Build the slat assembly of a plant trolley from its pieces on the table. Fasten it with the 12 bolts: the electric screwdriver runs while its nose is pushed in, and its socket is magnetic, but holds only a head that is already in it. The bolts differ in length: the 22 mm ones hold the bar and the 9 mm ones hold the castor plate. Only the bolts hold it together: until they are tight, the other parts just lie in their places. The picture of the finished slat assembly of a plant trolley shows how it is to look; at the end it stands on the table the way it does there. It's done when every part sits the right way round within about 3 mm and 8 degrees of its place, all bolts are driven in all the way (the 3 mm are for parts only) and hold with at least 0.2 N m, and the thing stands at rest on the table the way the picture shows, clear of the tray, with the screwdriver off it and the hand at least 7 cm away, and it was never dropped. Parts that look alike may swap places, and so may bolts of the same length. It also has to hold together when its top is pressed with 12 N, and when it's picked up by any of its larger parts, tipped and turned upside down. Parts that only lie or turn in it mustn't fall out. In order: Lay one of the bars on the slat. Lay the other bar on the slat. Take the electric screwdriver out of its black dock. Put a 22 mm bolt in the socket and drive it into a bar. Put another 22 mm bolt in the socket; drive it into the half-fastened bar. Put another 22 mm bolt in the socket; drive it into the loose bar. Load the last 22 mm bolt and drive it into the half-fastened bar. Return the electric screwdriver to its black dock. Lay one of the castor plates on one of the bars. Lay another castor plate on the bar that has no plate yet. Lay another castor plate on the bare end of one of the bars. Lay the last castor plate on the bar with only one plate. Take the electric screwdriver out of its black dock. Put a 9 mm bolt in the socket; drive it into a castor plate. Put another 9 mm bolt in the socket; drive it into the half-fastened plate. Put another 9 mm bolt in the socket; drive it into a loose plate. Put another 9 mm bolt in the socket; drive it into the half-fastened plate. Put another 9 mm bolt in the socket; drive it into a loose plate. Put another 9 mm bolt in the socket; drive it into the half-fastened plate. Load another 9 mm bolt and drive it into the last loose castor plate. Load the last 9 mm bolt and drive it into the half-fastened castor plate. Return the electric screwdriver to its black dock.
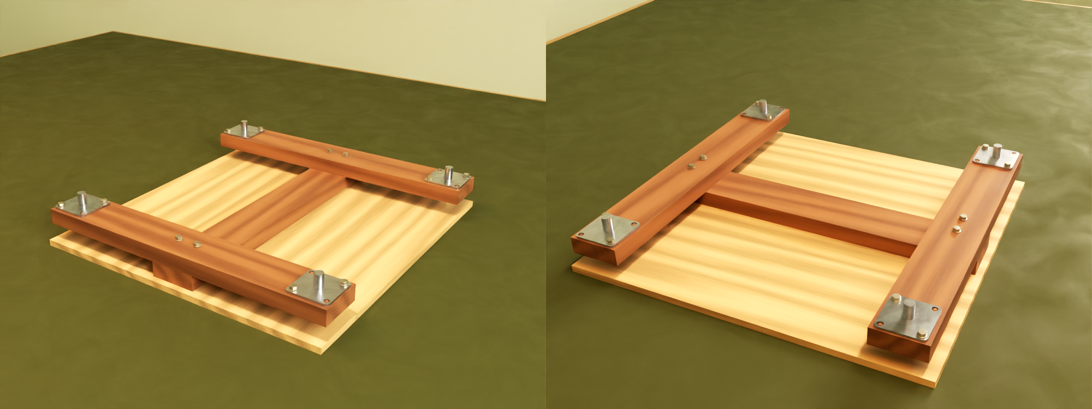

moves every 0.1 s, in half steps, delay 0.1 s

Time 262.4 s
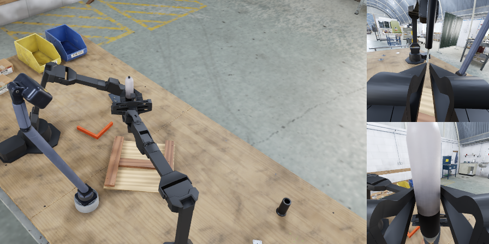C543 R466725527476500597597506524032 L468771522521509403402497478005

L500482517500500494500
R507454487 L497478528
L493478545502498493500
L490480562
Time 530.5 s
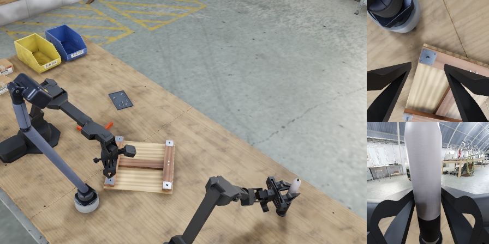C543 R651795466599500517517507402032 L449812486500600498473502596054

L542446549495482491500
L554458573496472493500
L563470597497464494500
L574476617497458494500
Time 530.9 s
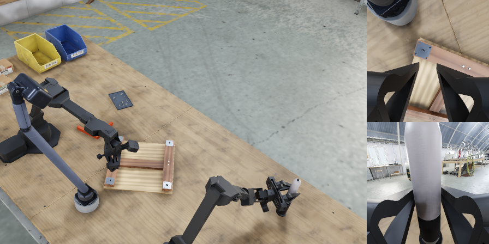C543 R651795466599500517517507402032 L453810494499600498464502593020

L577482632499456493500
L574488637499454493500
L565492643500454494500
L559494645497454494500
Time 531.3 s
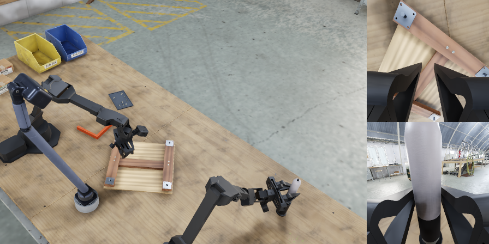C543 R651795466599500517517507402032 L462810512500600498446502584020

L554496651497454494500
L547496655499454493500
L538494658500454494500
L528492656500456494500
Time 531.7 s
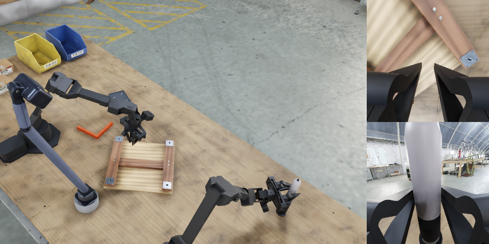C543 R651795466599500517517507402032 L469812535501600498426502568020

L518490657500456494500
L508490659500456494500
L500490658500456494500
L491492655502456493500
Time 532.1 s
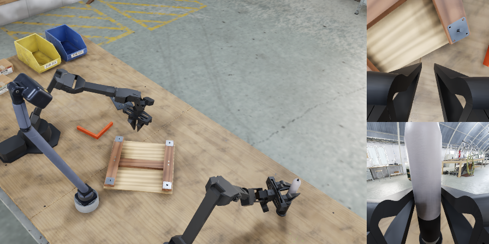C543 R651795466599500517517507402032 L471814563501600498411502545020

L487492654502456493500
L483494655503456494500
L476498657501456496500
L469500655501456496500
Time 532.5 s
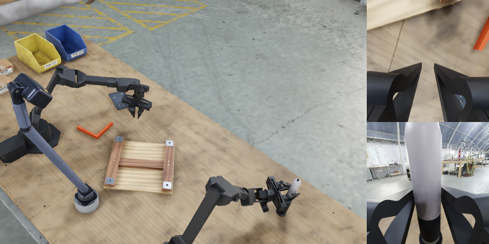C543 R651795466599500517517507402032 L468815584502600499403502526020

L458500652501456496500
L451498648503456494500
L448496642503456494500
L447496632503460494500
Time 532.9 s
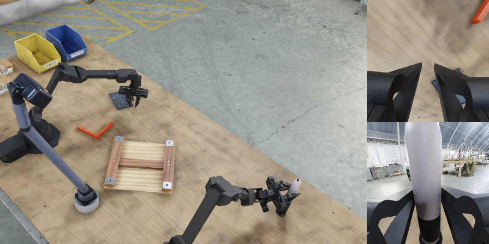C543 R651795466599500517517507402032 L461818607501600499400501502020

L447504612504464496500
L452516588503472497500
L464526560503480497500
L477534534501488499500
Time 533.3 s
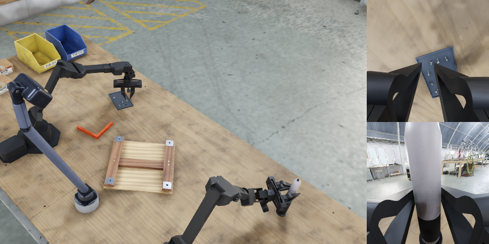C543 R651795466599500517517507402032 L451821627502600500402502480020

L488530517
L498520507
L501510504
hold
